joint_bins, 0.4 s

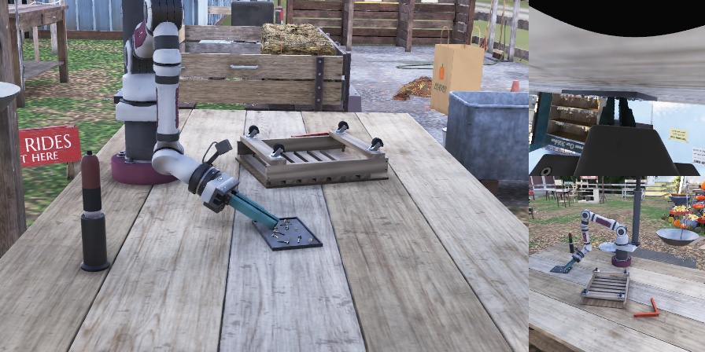R joints 72 62 121 106 78 -25, 296 -356 17, 85 -31 -43, 35 94 0, 6. Camera 271 -1607 475, 1 96 -28, 100 0 2

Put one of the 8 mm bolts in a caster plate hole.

119 121 124 115 128 140 17
